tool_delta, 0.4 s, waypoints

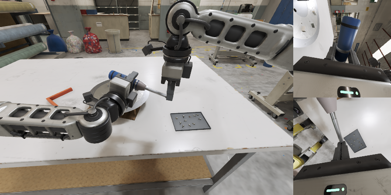R 76 228 300, 0 100 0, 31 0 95, 2. L -46 203 361, 30 0 95, 23 -97 -7, 34. Base. Head -4 38. Camera 397, 0 62 79, 100 0 0

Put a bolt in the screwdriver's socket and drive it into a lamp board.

R498500498500502500499 L496500499500500501466
